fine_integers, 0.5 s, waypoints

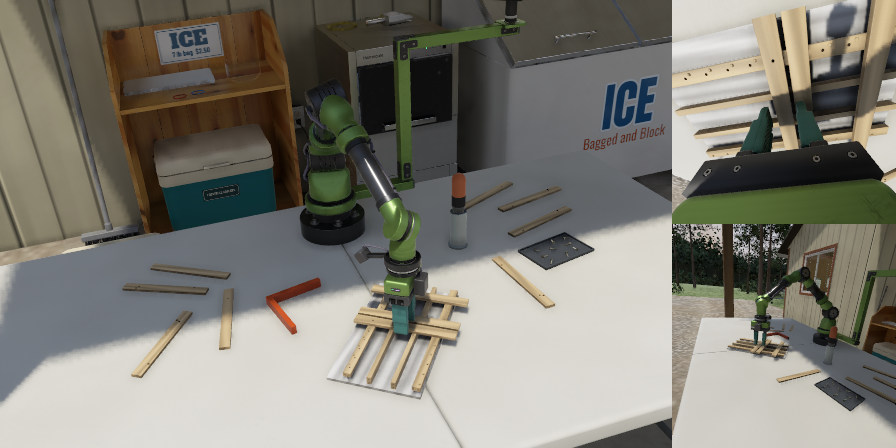R 481 14 801, 0 0 -100, -80 61 0, 35. Camera 1477 -346 1622, -85 20 -49, 27 96 -8
48138,1439,80072,13927,-28133,34,3526

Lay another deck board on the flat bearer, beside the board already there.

48034,1509,82334,13930,-28138,41,3526
